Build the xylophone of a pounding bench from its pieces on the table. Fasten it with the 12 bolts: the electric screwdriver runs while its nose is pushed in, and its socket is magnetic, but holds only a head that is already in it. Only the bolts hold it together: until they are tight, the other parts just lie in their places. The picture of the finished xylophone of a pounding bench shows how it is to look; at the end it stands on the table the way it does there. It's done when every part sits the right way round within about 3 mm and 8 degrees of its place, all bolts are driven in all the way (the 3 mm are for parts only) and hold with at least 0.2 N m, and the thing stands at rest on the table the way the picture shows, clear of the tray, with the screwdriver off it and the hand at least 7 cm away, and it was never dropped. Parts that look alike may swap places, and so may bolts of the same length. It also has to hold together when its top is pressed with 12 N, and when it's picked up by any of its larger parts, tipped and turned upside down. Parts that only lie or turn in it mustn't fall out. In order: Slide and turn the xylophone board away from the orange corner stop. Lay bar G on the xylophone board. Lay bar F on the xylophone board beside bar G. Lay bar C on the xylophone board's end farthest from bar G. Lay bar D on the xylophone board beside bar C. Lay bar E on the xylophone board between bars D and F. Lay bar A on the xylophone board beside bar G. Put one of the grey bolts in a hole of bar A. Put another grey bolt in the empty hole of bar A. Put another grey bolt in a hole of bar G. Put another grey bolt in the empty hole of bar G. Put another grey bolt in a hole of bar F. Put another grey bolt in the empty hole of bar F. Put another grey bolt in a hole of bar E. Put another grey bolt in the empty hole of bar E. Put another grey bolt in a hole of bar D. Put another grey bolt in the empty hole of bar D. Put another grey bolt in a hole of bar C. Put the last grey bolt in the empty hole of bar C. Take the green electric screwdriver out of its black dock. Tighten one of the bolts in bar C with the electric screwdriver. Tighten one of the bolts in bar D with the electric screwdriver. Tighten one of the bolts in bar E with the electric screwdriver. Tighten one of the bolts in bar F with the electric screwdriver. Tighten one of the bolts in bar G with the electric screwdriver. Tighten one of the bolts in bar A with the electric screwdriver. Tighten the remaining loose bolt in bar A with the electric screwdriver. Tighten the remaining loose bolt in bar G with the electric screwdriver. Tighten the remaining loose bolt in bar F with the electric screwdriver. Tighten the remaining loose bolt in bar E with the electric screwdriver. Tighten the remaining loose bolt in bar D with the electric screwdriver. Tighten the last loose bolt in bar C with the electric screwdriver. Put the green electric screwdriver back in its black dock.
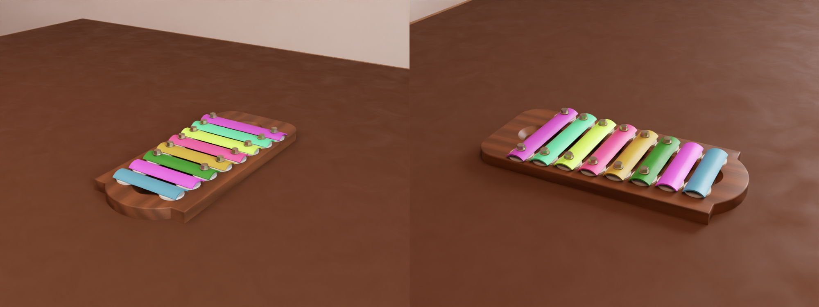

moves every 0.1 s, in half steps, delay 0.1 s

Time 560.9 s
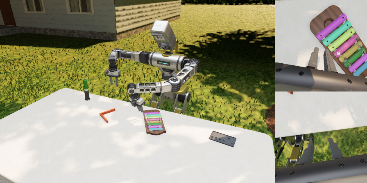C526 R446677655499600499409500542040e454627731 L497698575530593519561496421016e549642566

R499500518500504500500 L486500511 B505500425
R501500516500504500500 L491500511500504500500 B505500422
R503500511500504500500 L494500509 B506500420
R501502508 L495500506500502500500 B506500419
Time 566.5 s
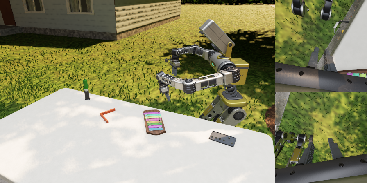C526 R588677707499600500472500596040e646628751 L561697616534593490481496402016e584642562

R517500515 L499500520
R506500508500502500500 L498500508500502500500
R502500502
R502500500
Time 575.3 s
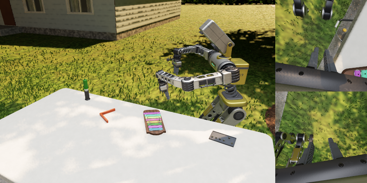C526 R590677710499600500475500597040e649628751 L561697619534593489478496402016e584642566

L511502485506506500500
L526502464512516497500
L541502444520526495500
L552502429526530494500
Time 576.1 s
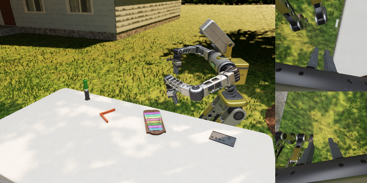C526 R590677710499600500475500597040e649628751 L578698596536593504447523418016e596647529

L559508416530536500500
L557508418530534500500
L555508421530534502500
L555506419530536504500
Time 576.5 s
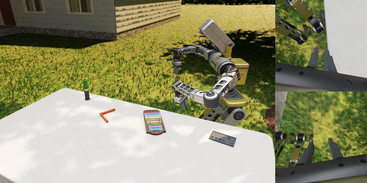C526 R590677710499600500475500597040e649628751 L591700578537592515428539443016e614645509

L555502419530534504500
L555502421530534504500
L555504421530534506500
L555502421531534508500
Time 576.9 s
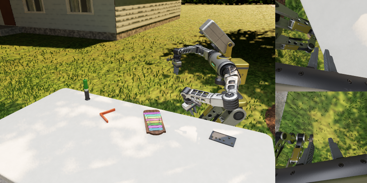C526 R590677710499600500475500597040e649628752 L605701558539588528414546478016e636637496

L557498418531534510500
L557500420531534512500
L557502420531534512500
L559504420533532512500
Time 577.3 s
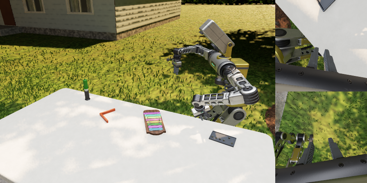C526 R590677710499600500475500597040e649628752 L616701542540584537409540506016e655624493

L564502422533532514500e560460504
L562502422531532514500
L555504421531530516500
L555504421531530516500
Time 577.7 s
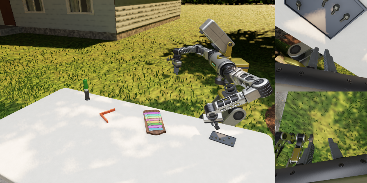C526 R590677710499600500475500597040e649628751 L629701525541578548410525536016e666616494

L554502425531530518500
L546504435527526516500
L535508448521520513500
L522518469512512507500
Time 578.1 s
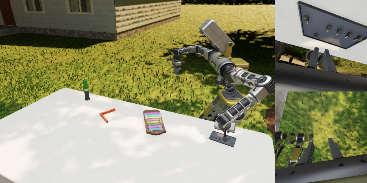C526 R590677710499600500475500597040e649628751 L640702509541572556417504556016e668615495

L511524487
L504522496500502500500
L500514500
L500508500
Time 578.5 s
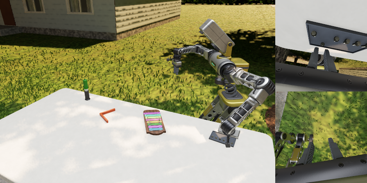C526 R590677710499600500475500597040e649628751 L642707506542570557419500559016e666617494

L500502500
hold
hold
hold
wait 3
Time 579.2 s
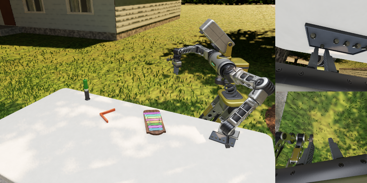C526 R590677710499600500475500597040e649628751 L642707506542570557419500559016e666617494

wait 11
L500502500
L500510500
L500514500
L500514500500502502500
L500510500
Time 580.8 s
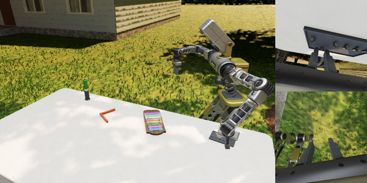C526 R590677710499600500475500597040e649628751 L642710506542571557420500560016e665618494

L500506500500500500500
hold
hold
L500500500500500500497
L500500500500500500497
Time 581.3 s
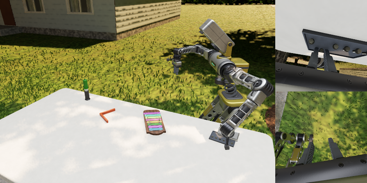C526 R590677710499600500475500597040e649628751 L642710506542570557420500560015e664618494

L500500500500500500497
L500500500500500500497
L500500500500500500497
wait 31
L500496500
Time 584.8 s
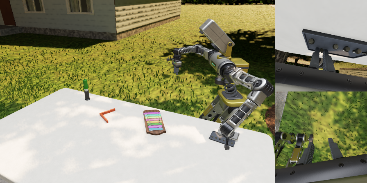C526 R590677710499600500475500597040e649628751 L642710506542571557420500560011e664618494

L500486500
L496476500
L490470505498500502500
L475474514496502508500
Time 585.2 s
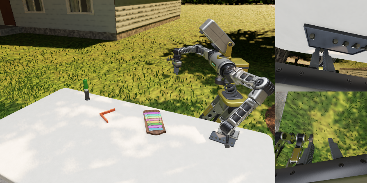C526 R590677710499600500475500597040e649628751 L640705507541572556420499560011e667616494

L451484525495506518500
L428494534493508524500
L412498539492510529500e494516496
L404498544490510531500
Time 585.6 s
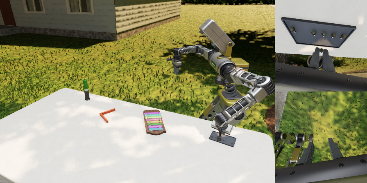C526 R590677710499600500475500597040e649628752 L627704514532580550424489565011e667617494

L401498546490510531500
L401498546490512529500
L399496548488512529500
L401496548488512529500
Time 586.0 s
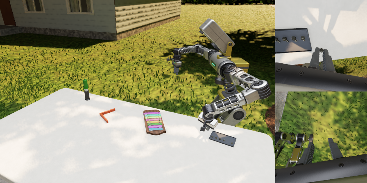C526 R590677710499600500475500597040e649627752 L604703524517590541434480572011e659622493

L404498544486512529500
L404500544486514529500
L403498546486514529500
L401498546484512529500
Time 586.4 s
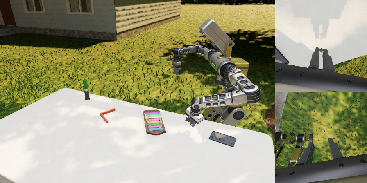C526 R590677710499600500475500597040e649627751 L583703534500595530447475581011e647628493

L400496544484512527500
L402494542484514527500
L402492544482514527500
L401492546481514525500
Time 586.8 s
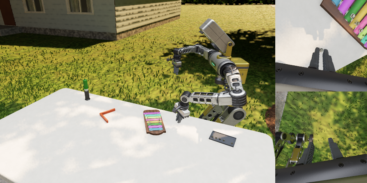C526 R590677710499600500475500597040e649627751 L561701544483597518461477589011e631635498

L399492546481512525500
L397492546479512525500
L397492548477514525500
L401494546477514523500
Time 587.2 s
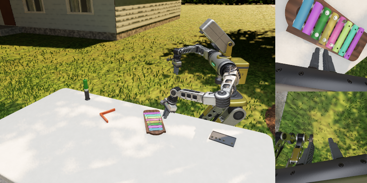C526 R590677710499600500475500597040e649627751 L535699556464593504476486596011e614641508

L404496544477512523500
L412496539479512521500
L424498533481510517500
L447506521487506513500
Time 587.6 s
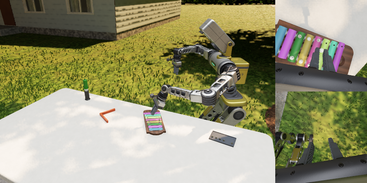C526 R590677710499600500475500597040e649627751 L518698563452588496484496599011e601644521

L475520510492504506500
L494526500
L500520496
L502512498
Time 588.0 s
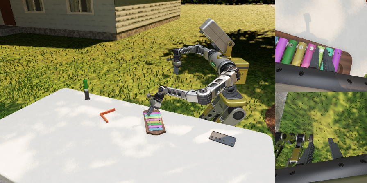C526 R590677710499600500475500597040e649627751 L515702565450586493486499599011e599646524

hold
hold
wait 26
L498504500
L498508502
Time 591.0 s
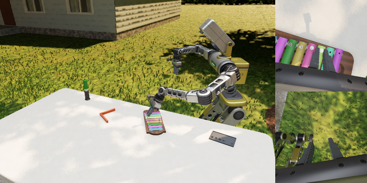C526 R590677710499600500475500597040e649627751 L515703565450586493486499599011e599646524

L498508502
hold
L500504500
L500506500
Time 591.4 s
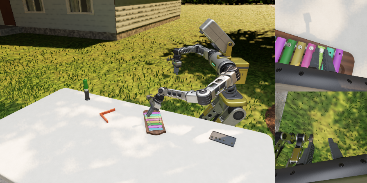C526 R590677710499600500475500597040e649627751 L515704565450586493486499599011e599647525

L502506500
hold
L502506500
L500504498
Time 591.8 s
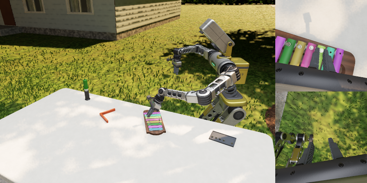C526 R590677710499600500475500597040e649627751 L515705565450586493486499599011e599647525

L500504500
L498504500
hold
hold
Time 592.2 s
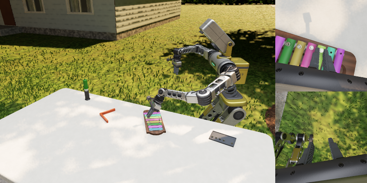C526 R590677710499600500475500597040e649627752 L515706565450586493486499599011e599647525

hold
hold
hold
hold
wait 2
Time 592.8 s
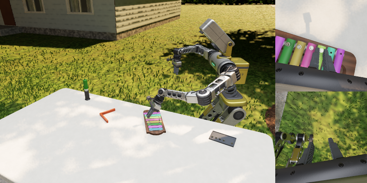C526 R590677710499600500475500597040e649627751 L515706565450586493486499599011e599647525

hold
hold
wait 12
L500500500500500502505
hold
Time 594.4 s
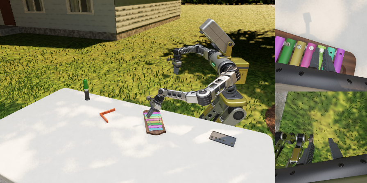C526 R590677710499600500475500597040e649627752 L515706565449586493486499599016e599647525

hold
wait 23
L500498498
L500494498
L500486498
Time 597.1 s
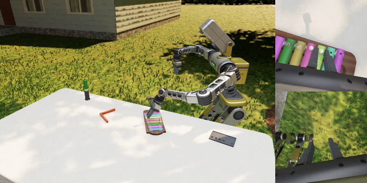C526 R590677710499600500475500597040e649627751 L515706565449586493486499599016e599647525

L500478498
L504472496500500498500
L512472493504498496500
L535486482510494491500
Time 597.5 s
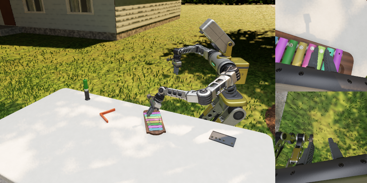C526 R590677710499600500475500597040e649627752 L516701564450586494486499599016e600645523

L560500468515490487500
L580504457519488483500
L587502455521486481500
L589504451523486479500
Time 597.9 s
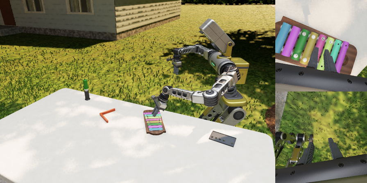C526 R590677710499600500475500597040e649627751 L530700557459591501477489597016e611643511

L589506447523484479500
L589508449521484477500
L589508453521484477500
L589506453521484477500
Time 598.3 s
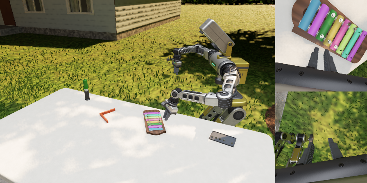C526 R590677710499600500475500597040e649627752 L549701546474596512464479591016e627638500

L593504448519484475500
L593504446519486475500
L593504446519486475500
L591504447516484473500
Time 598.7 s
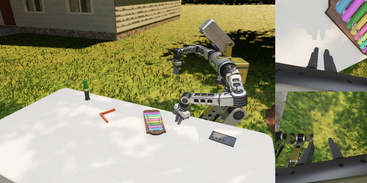C526 R590677710499600500475500597040e649627752 L570702534489596524449474582016e643631494

L589504449516484473500e560474490
L587504449514484473500
L587504449514486473500
L589502449514486473500
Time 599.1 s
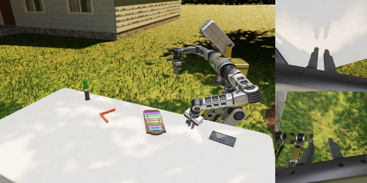C526 R590677710499600500475500597040e649629751 L590703523504594535434476572016e655624493

L591500451512486471500e540480502
L591498453512486469500
L589498455512486471500
L589500451510486471500
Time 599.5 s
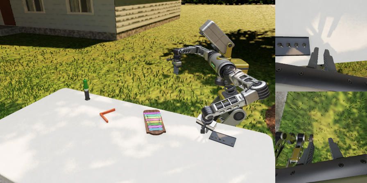C526 R590677710499600500475500597040e649629751 L610703512520587546423485562016e663620494

L591502447510486469500
L591500445510488469500
L589498447508490469500e508500500
L574500456506492474500
